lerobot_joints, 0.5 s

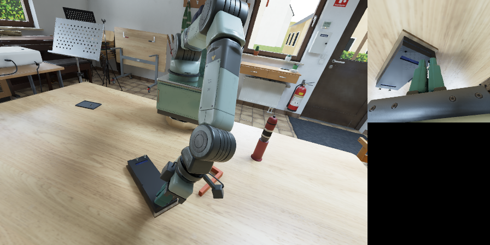R joints -34 67 -12 77 -20 45 119, 534 136 56, 10 -41 -90, 97 25 0, 8. Camera 804 250 458, -84 -25 -49, -35 93 12
{"j1.pos": -33.8, "j2.pos": 66.6, "j3.pos": -11.6, "j4.pos": 77.3, "j5.pos": -19.8, "j6.pos": 45.0, "j7.pos": 119.1, "grip.pos": 9}

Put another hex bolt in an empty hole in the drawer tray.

{"j1.pos": -33.8, "j2.pos": 67.0, "j3.pos": -11.6, "j4.pos": 77.0, "j5.pos": -19.8, "j6.pos": 44.8, "j7.pos": 119.2, "grip.pos": 0}
